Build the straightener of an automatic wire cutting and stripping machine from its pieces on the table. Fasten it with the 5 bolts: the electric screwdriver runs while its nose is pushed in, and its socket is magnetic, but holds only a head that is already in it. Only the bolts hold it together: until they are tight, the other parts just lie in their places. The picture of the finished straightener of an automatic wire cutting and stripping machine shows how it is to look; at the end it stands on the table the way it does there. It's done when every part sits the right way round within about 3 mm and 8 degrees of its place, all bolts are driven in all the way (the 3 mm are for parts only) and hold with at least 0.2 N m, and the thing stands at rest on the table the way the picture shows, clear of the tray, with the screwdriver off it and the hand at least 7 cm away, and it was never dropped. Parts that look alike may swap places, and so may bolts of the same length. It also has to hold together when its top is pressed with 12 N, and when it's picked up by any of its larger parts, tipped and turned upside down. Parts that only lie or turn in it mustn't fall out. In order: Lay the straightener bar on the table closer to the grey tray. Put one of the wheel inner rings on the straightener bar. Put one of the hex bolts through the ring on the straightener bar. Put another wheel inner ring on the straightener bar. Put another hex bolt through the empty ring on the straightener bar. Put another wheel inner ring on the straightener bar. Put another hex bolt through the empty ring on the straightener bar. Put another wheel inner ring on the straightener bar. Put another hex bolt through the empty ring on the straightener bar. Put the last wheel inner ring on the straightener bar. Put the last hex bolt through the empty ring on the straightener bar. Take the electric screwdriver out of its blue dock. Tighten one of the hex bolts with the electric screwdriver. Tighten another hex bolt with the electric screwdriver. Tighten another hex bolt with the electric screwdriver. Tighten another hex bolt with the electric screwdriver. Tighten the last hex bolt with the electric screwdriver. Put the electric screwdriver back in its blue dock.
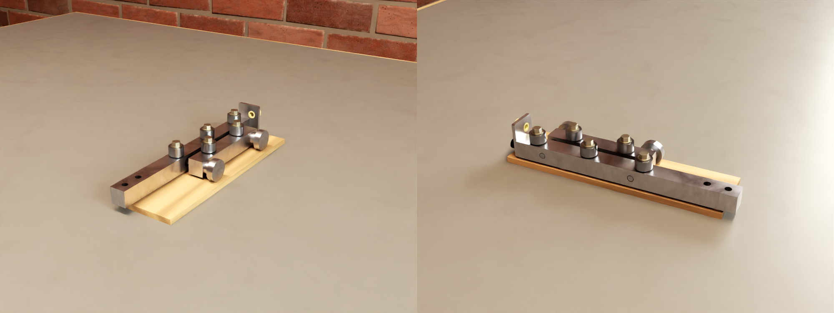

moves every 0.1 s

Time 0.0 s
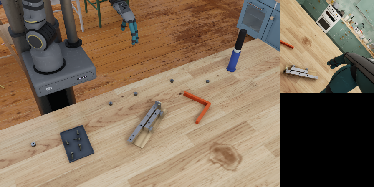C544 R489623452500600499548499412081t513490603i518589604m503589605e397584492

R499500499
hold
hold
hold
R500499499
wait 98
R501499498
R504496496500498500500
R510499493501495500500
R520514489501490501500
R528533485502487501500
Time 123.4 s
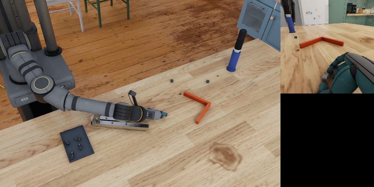C544 R518710436520571568596500472016t514519590i514559592m505536562e407669429

R500503500
R499499500i499500500
hold
hold
hold
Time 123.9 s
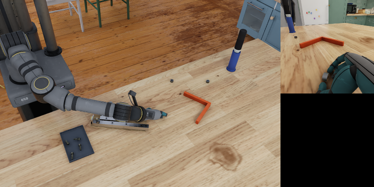C544 R518710436520571568596500472016t514519590i514559591m505536562e407669429

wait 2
Rt500504500i500496500
Rt500502500i500498500
R500500500t500504499i501496499m500500498
Rt500504499i501497499m500500497
hold
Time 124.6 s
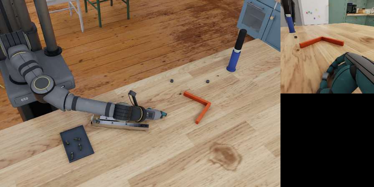C544 R518710436520571568596500472011t514523590i515556591m505536560e407669429

Rm500500497
Rt500502500i500498500m500500497
hold
Rt500502500i500498500m500500497
Ri500498500
Rt500502499i500497499m500501498
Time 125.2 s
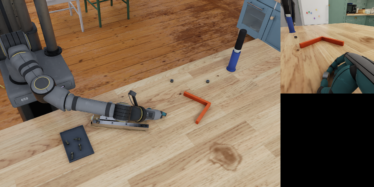C544 R518710436520571568596500472006t515526590i515553591m505536556e407669429

Rt500502499
Rt500503499
hold
hold
hold
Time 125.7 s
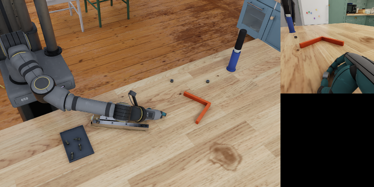C544 R518710436520571568596500472005t514527590i515552591m505537554e407669429

hold
Ri500497499
hold
R498493499499500501500
R496485499498500503500
R490479497496499508500
R484478496493499514500
R477481494490499520500
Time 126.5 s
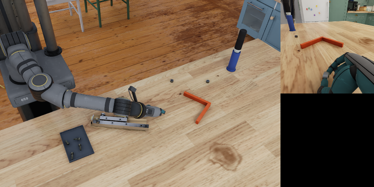C544 R516706436514574565596506473005t514527590i515552591m505537554e406664427

R473483493487500524500
R471486493485501526500
R471488493483502527500e505463504
R470489492482504527500
R469490492480506526500
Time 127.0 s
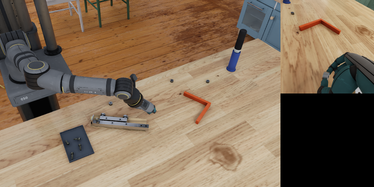C544 R504701433487586549589532467005t514527590i515552591m505537554e407648427

R468491492478508526500
R467491492477509526500
R467491492475511525500e510473517
R466492492474513524500
R466494493472514522500
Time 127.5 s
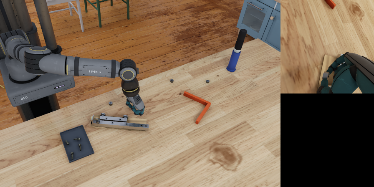C544 R490698428461589524568546443005t514527590i515552591m505537554e410636431

R466494493472515521500
R466495493471516519500
R466496492471517517500
R466498492470518515500
R466500492470519513500e511499514
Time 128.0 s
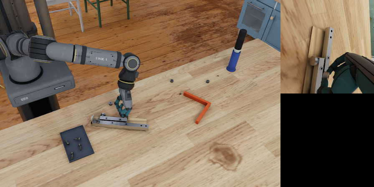C544 R475696424441581501541531414005t514527590i515552591m505537554e414629438

R467503493471518511500e512501515
R469506493473517509500e513501518
R476510495479514507500e514501519
R484514496486510505500
R492512498492505502500
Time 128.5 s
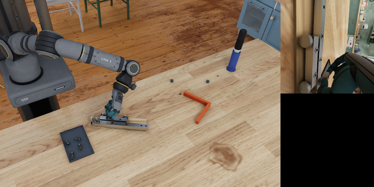C544 R464698421431571489517502402005t514527590i515552591m505537554e418629445

hold
hold
hold
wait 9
R499500499
R498501500
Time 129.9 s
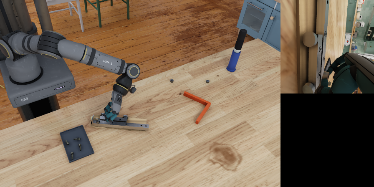C544 R463700421430571488516499401005t514527590i515552591m505537554e419630445

R497502500
R497504500
R497504500
R498504499
R498503499
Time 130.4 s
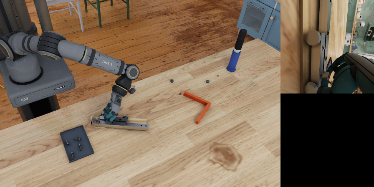C544 R462702421430571488516499401005t514527590i515552591m505537554e419630445

R499503499
Rt501503499
R500502500
R499502500
R499502500
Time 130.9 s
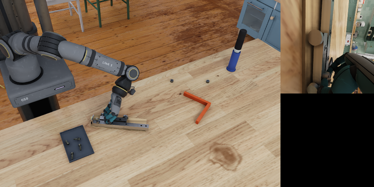C544 R462703421430571488516499401005t515527590i515552591m505537554e420631445

R499499499t500502500i500498500
Rt500500501i500499500
Rt500499500i500501500
hold
R499500500
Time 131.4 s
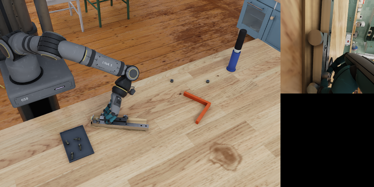C544 R462703421430571488516499401007t514526590i515553591m505537554e419631445

hold
Rt500499500i500501500
hold
Rt501498500
Rt500498500i500502500
Rm500500502
Rt500498501
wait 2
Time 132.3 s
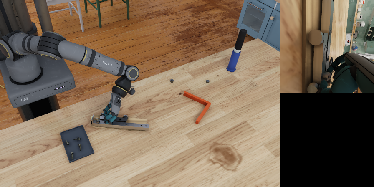C544 R462703421430571488516499401011t514523590i515556591m505537556e419631445

hold
Rm500500501
Rm500499504
hold
hold
hold
hold
hold
hold
hold
hold
hold
hold
hold
hold
Rm500500501
hold
hold
hold
hold
hold
hold
Rm500500501
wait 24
R500499499
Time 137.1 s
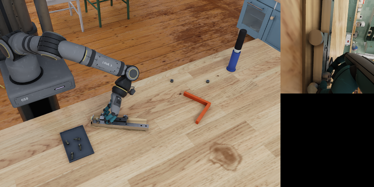C544 R462703421430571488516499401011t515522590i515556591m505536562e419631445

R499493499501500501500
R499485499
R497478498506496504500
R496476495513490508500
R494479493520485512500
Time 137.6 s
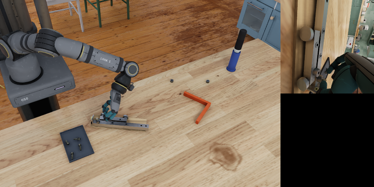C544 R461697420427568489522508403011t515522590i515556591m505536562e418627445

R493484491524481515500t500501500
R492488490527480515500
R492491490528479513500e484495484
R492493490529478511500t500502500i500499500
R491495490529478509500t500503499i500497499m500500498
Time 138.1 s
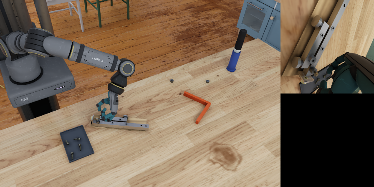C544 R459692417418557490540544420010t515523590i515556591m505536562e411624439

R491496490529478508500t500503499m500500497
R491497491529478507500
R491498491529477505500t500502499i500498500m500500497
R491498491529477503500t500499501i500501502m500500503e481505482
R491498491529477501500t500498501
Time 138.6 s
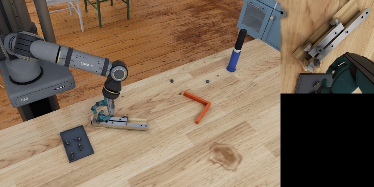C544 R455691413417554486554574460005t515527589i515553591m505536559e404624433

R491498491529477500500t500498501
R491499491529477499500
R491500491528477498500
R491500491528476496500
R490500491528476495500i500499499
